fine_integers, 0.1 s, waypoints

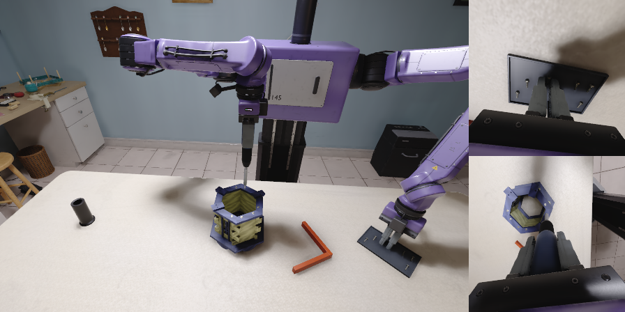R 348 -134 313, 0 1 -100, -100 -7 0, 34. L 397 316 17, 11 -9 -99, 66 75 0, 9. Base. Camera 889 -95 620, -82 -12 -56, -15 99 1
34821,-13442,31342,-22940,21342,172,3445,39657,31634,1692,10616,28151,-772,925,0,0,0

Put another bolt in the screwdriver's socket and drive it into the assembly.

34805,-13342,31131,-22940,21379,88,2462,39617,31660,1749,10616,28139,-773,962,4,1,-2
